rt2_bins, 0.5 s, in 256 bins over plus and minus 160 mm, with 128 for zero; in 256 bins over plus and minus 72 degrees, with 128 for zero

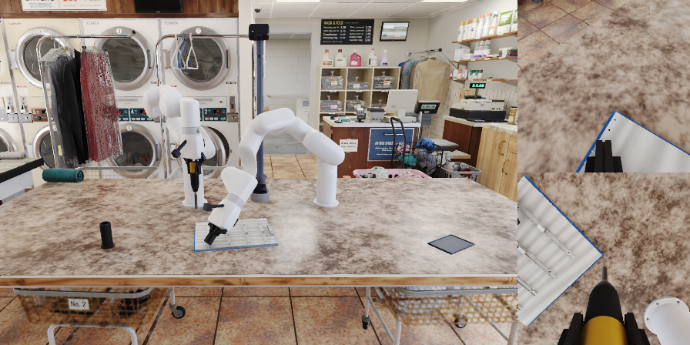R 295 -279 247, 0 2 -100, -57 -82 -1, 35. L 525 -187 41, 47 -53 -71, -75 -66 0, 0. Camera 1715 -6 627, -96 0 -27, 0 100 0

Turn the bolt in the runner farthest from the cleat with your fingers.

0 128 128 128 128 128 128 255 128 128 128 128 128 128 254
